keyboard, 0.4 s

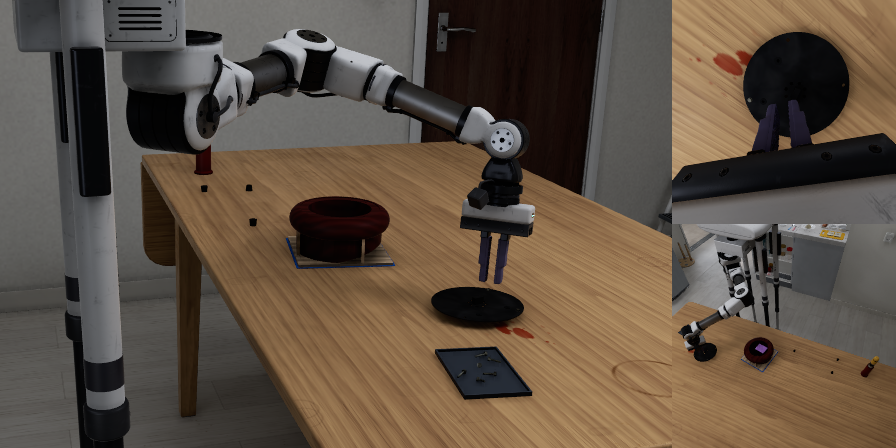R 271 523 1452, -6 99 -15, -93 0 36, 13. Base. Camera 1347, 1 29 96, 100 -3 0

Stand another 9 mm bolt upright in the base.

> a11 r4 s58 i15 q3 l5 x1
